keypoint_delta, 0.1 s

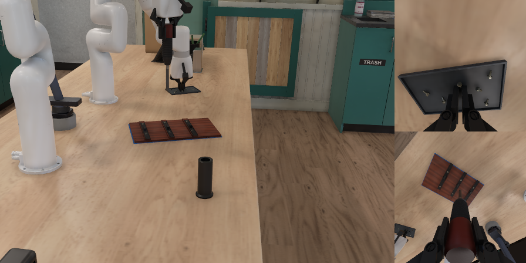R -94 223 1463, 0 100 0, -71 0 -71, 34. L -64 564 2019, 1 99 12, -97 3 -22, 5. Camera 593, 1 37 93, 100 -2 0

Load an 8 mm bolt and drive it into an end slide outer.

R500499500476500476524500524 L500500499496501500505500502
